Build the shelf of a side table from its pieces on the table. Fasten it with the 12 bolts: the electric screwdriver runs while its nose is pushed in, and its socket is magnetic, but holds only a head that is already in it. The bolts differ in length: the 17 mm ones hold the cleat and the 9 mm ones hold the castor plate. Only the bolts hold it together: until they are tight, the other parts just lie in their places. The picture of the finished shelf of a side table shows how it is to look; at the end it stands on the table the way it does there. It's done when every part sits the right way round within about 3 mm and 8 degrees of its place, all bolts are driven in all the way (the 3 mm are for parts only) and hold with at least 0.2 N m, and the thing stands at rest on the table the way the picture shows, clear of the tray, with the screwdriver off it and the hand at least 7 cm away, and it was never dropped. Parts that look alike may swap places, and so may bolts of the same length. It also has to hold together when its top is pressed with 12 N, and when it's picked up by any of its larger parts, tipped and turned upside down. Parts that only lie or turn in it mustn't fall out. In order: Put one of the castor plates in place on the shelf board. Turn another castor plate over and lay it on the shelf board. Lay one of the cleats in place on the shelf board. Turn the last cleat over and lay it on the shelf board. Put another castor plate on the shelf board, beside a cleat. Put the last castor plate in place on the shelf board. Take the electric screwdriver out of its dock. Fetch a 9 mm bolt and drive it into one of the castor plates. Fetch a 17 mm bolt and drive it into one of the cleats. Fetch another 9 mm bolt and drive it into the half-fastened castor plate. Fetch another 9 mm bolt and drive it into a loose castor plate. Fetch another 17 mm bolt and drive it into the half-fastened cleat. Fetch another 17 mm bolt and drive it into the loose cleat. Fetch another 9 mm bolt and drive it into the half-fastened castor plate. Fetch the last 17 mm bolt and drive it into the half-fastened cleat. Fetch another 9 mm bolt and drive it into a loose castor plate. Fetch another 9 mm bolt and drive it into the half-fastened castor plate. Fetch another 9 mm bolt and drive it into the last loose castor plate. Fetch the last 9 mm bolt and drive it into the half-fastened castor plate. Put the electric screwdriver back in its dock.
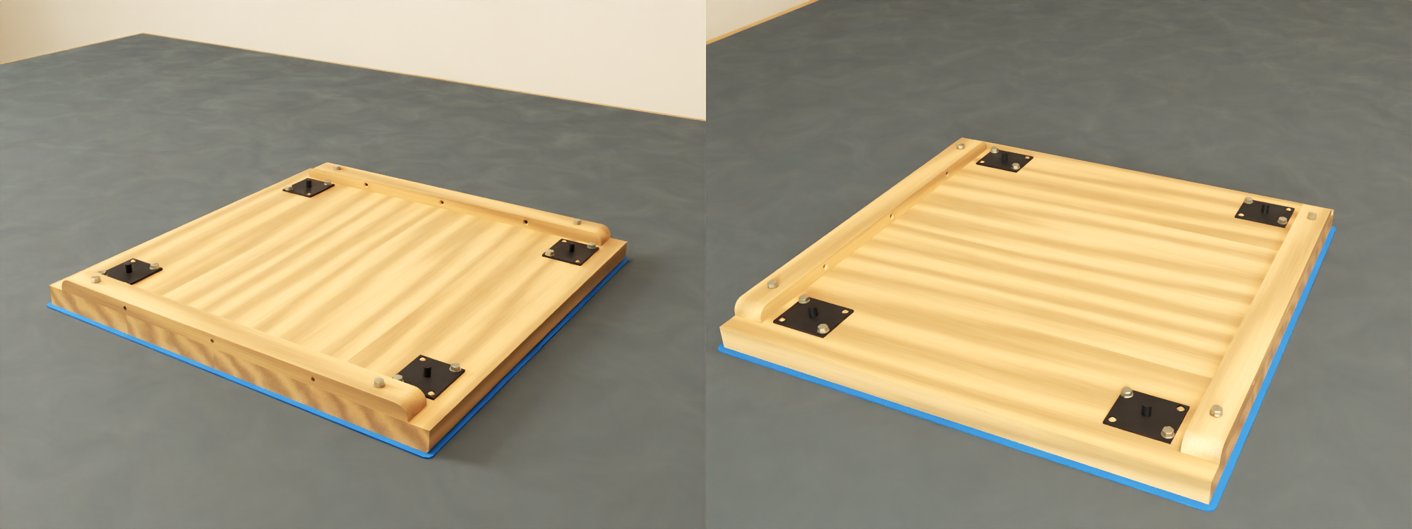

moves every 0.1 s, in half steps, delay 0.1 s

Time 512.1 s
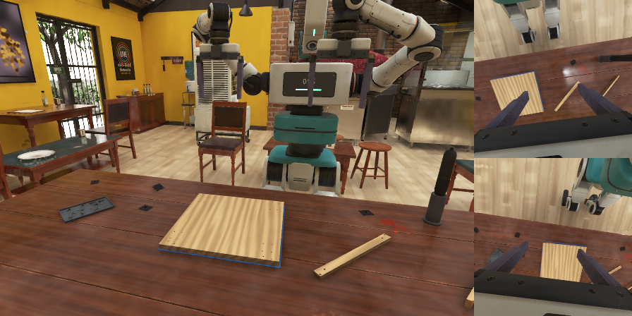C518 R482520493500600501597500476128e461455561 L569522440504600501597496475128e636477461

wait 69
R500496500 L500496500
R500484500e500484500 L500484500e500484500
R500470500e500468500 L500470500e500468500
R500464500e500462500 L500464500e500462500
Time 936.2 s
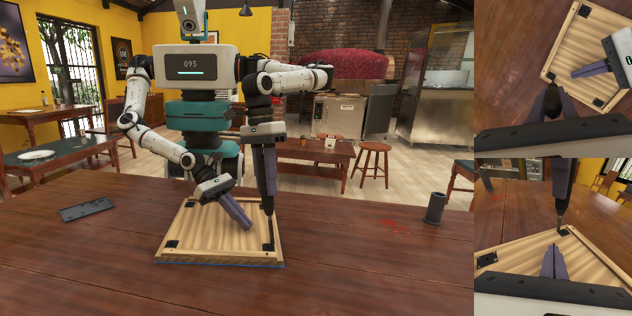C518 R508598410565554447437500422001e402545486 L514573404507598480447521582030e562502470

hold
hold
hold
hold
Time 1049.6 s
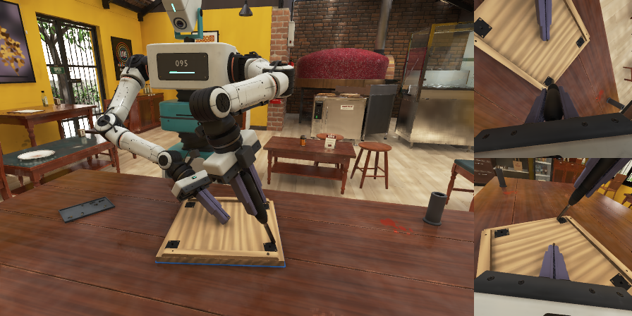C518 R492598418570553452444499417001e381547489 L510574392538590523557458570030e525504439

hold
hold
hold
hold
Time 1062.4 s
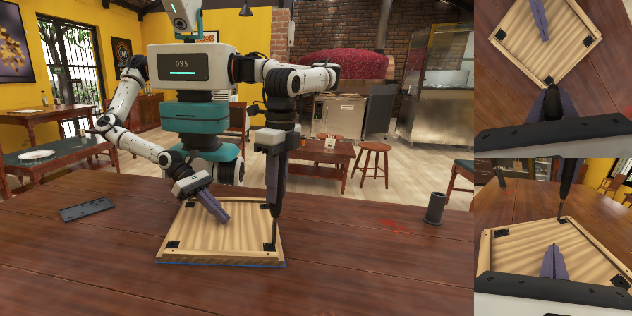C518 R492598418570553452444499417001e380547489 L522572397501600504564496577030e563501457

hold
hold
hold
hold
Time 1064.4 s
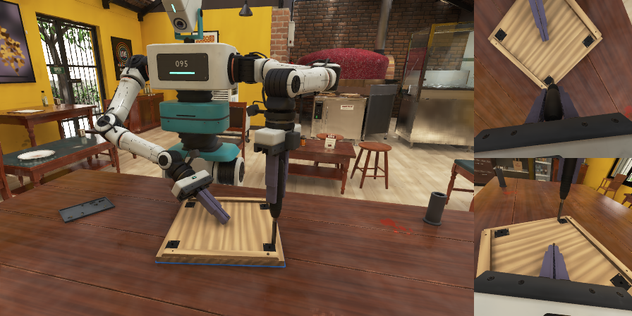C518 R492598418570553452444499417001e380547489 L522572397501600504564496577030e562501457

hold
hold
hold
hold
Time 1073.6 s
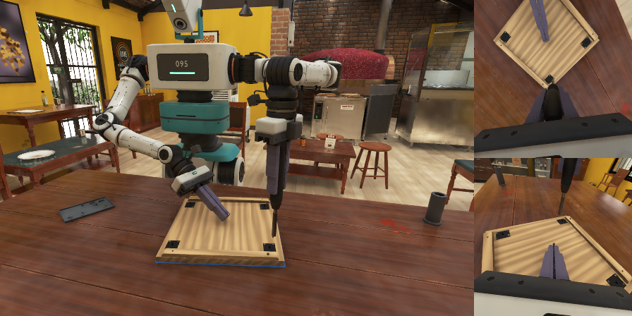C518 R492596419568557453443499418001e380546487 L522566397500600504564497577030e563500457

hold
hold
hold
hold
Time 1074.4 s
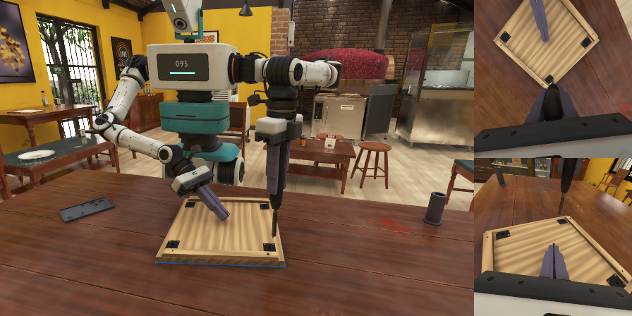C518 R492596419568557453443499418001e380546487 L522566397500600504564497577030e563500457

hold
hold
hold
hold
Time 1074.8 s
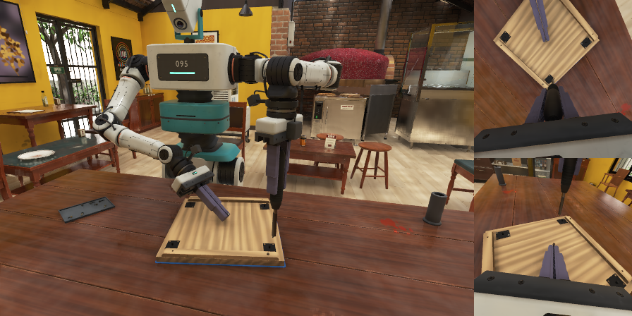C518 R492596419568557453443499418001e380546487 L522566397500600504564497577030e563500457

hold
hold
hold
hold
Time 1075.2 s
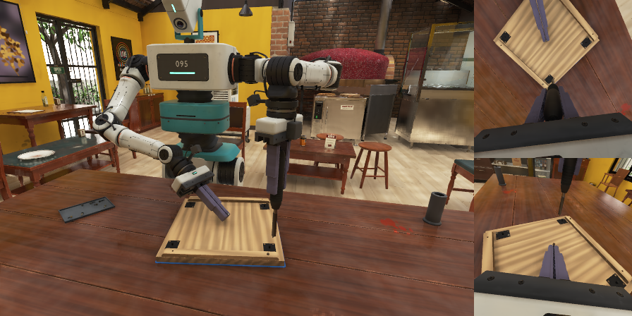C518 R492596419568557453443499418001e380546487 L522566397500600504564497577030e563500457

hold
hold
hold
hold
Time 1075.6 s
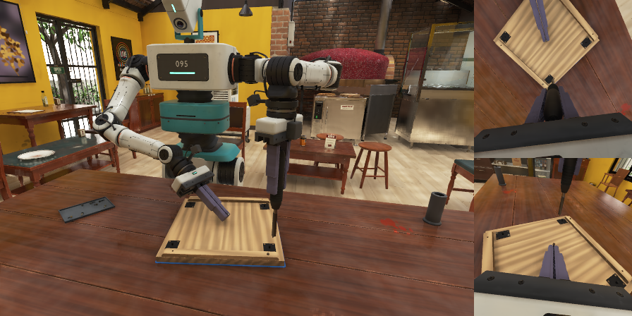C518 R492596419568557453443499418001e380546487 L522566397500600504564497577030e563500457

hold
hold
hold
hold
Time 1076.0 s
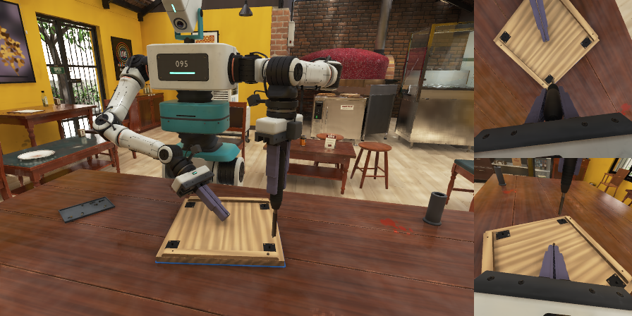C518 R492596419568557453443499418001e380546487 L522566397500600504564497577030e563500457

hold
hold
hold
hold
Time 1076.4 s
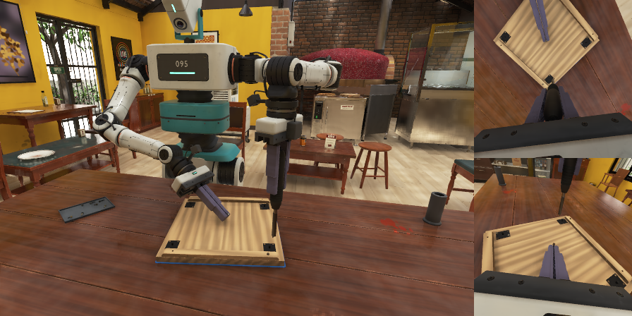C518 R492596419568557453443499418001e380546487 L522566397500600504564497577030e563500457

hold
hold
hold
hold
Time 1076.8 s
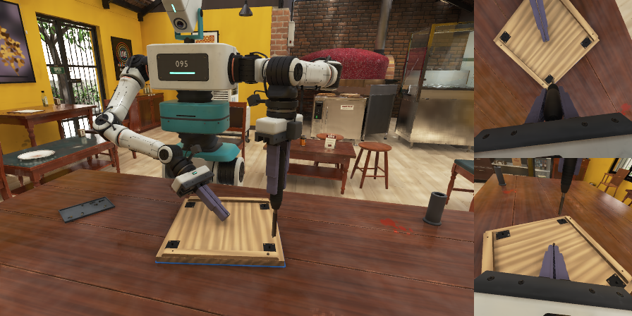C518 R492596419568557453443499418001e380546487 L522566397500600504564497577030e563500457

hold
hold
hold
hold
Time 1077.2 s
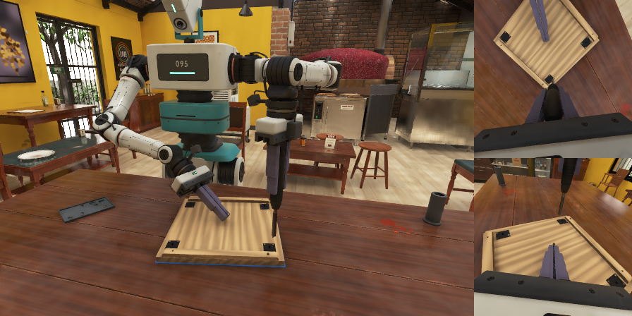C518 R492596419568557453443499418001e380546487 L522566397500600504564497577030e563500457

R500498500 L500496500
R500492500e497490494 L500490502
R496480503500498498500 L498482502
R489468506499492496500 L493472505
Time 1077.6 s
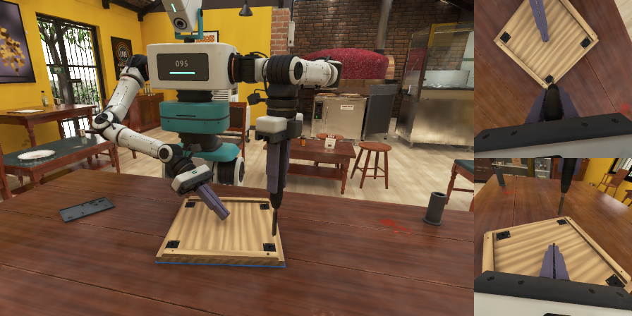C518 R492595419568556453443499418001e379545487 L522565397500600504564497577030e563499457

R483460507499484494500 L485470509
R481462509501482492500 L480476514
R480464512501480492500e460418460 L476482514
R485464517498478490500e476378443 L474482515
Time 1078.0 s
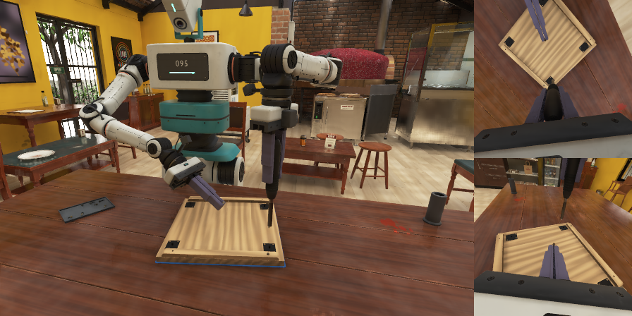C518 R488586421576553461453502412001e372537483 L518560399500600504564497577030e563498457

R489470518500480490500 L476484514
R488484514501484492500e550340440 L476490514
R469488497499490494500e564364460 L476494512
R467486498497488494500 L476496512e493500495
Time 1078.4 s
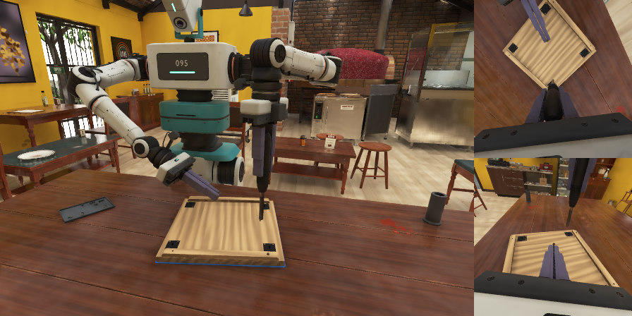C518 R485581424584546471466504406001e374507470 L513557403500600504564497577030e562497456

R472488503499486494500 L476494512
R481488509499486494500 L474492513
R484494513499486494500e494498501 L476496514
R472498515496476487500e486524502 L460488524
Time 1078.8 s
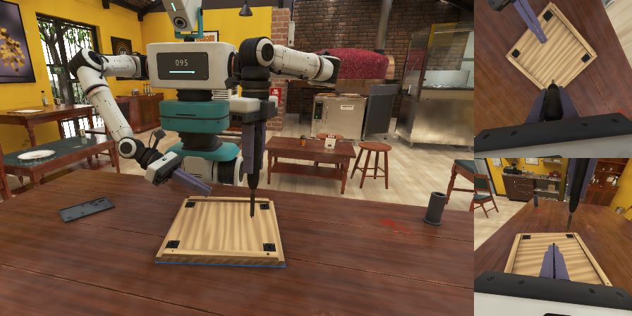C518 R479578425588542479475504403001e380494468 L507556405500600504564497577030e561497455

R452512525494464477500 L432480541e478492482
R444526530495460474500 L417476545
R452536529496464476500 L416476544
R472534525497472482500e520598521 L418484543
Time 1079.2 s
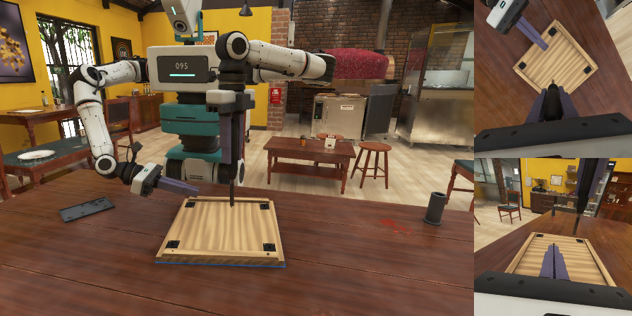C518 R468581430596527502501502400001e377505469 L492553414501600504564497577030e556496451

R491522518498480486500 L417484545e450494470
R502512512e519542513 L415486548
R509506504500498498500 L417484547e440498472
R510498498498500500500e503504504 L418480543
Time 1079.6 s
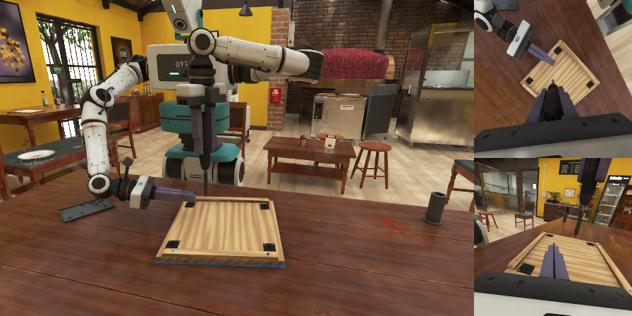C518 R466585434597518514514500401001e381522472 L474549424500600504564497577030e545494445

L423486544500500500500
L430484539
L441488535
L456488524
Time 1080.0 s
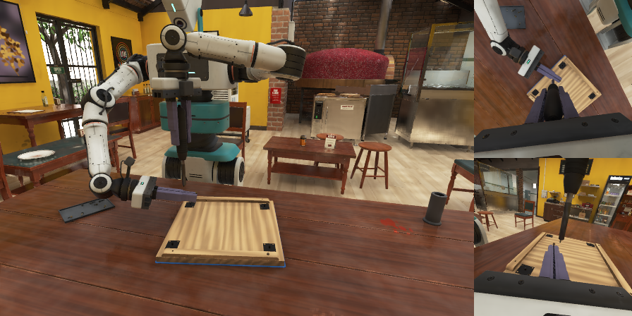C518 R467586434597519514514500401001e381522473 L457547433501600504564497577030e531492439

L469492518
L483494509
L494496503
hold
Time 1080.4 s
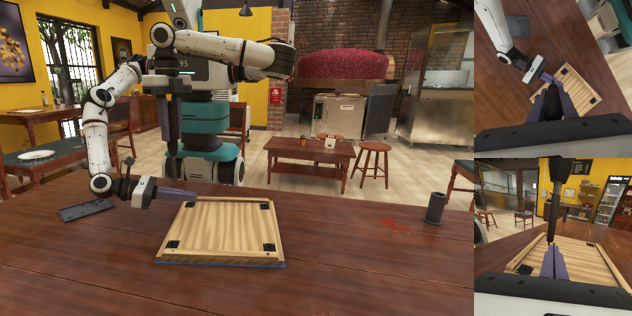C518 R467586434597519514514500401001e381522473 L451545436500600504564497577030e524491438

hold
hold
hold
hold
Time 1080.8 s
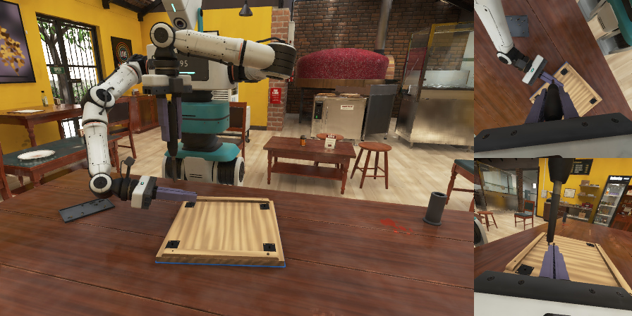C518 R467586434597519514514500401001e381522473 L451545436500600504564497577030e524491438

hold
hold
hold
hold
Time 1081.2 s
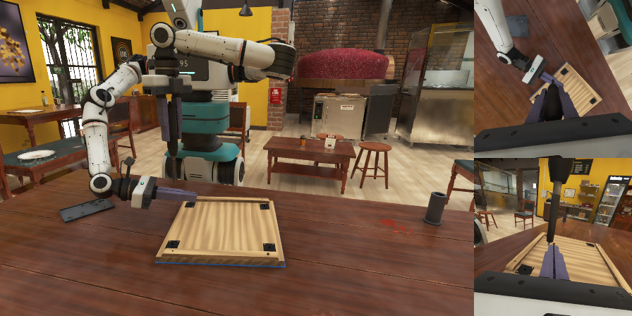C518 R467586434597519514514500401001e381522473 L451545436500600504564497577030e524491438

hold
hold
hold
hold
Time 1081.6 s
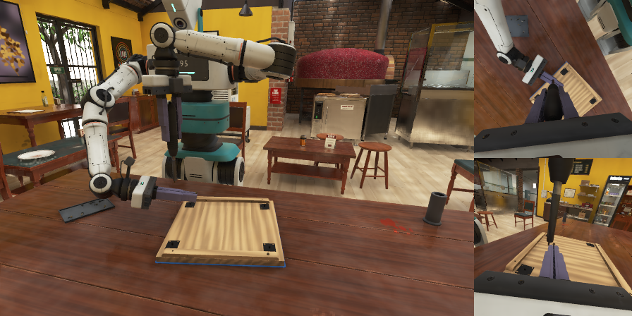C518 R467586434597519514514500401001e381522473 L451545436500600504564497577030e524491438

hold
hold
hold
hold
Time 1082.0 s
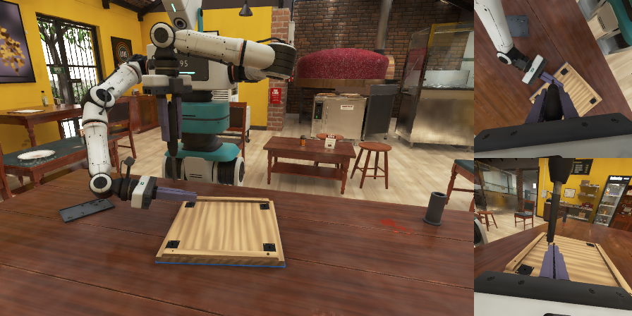C518 R467586434597519514514500401001e381522473 L451545436500600504564497577030e524491438

hold
hold
hold
hold
